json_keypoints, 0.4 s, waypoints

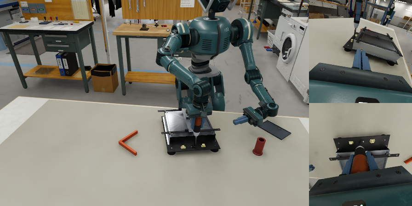R 589 -303 159, -6 0 -100, 0 -100 0, 34. L 551 -60 106, 0 -98 -21, -100 0 0, 2. Base. Camera 1366 -694 822, -82 19 -53, 24 97 -2
{"right": {"points": [596.7, -303.2, 278.6, 589.3, -275.9, 158.9, 589.3, -330.1, 158.8]}, "left": {"points": [551.8, 57.6, 130.8, 540.5, -59.7, 106.0, 562.3, -59.8, 105.9]}, "base": [0.0, 0.0, 0.000]}

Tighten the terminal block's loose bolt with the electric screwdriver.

{"right": {"points": [597.2, -303.7, 281.6, 589.5, -293.4, 161.8, 589.5, -313.4, 161.8]}, "left": {"points": [551.6, 57.9, 130.9, 541.3, -59.4, 106.1, 561.3, -59.5, 106.0]}, "base": [0.0, -0.2, -0.001]}
